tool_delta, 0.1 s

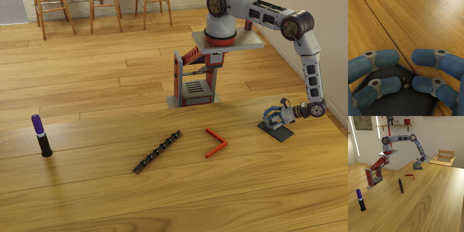R 453 1101 1283, -81 53 26, 30 0 95, 12, tips 18 -14 131, 18 14 131, -18 15 131, -18 -14 130. Base. Camera 1125, 0 64 76, 100 -1 0

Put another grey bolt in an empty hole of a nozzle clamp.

R504500497503500498500t500500500i500500500m500500499r500500500 B500500500
